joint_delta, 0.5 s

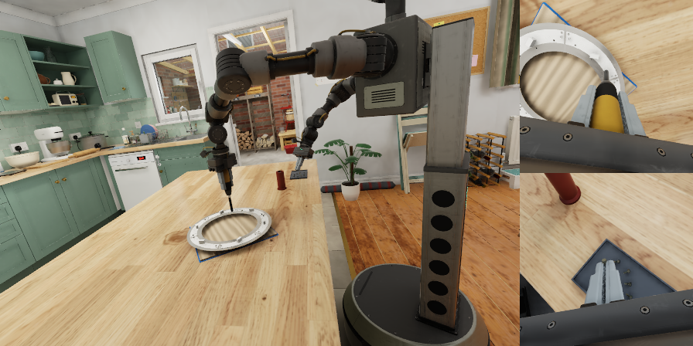R joints 77 25 -122 83 -16 7 -111, 558 -77 49, 11 60 -79, 98 -18 1, 2. L joints 96 44 -126 78 -60 11 -54, 561 442 137, 0 1 -100, 0 -100 -1, 30. Torso joints 791. Base. Camera -186 1061 440, 65 -71 -28, -76 -63 -15

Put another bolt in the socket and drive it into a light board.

R500502500501501500499498 L524490511506471518510471
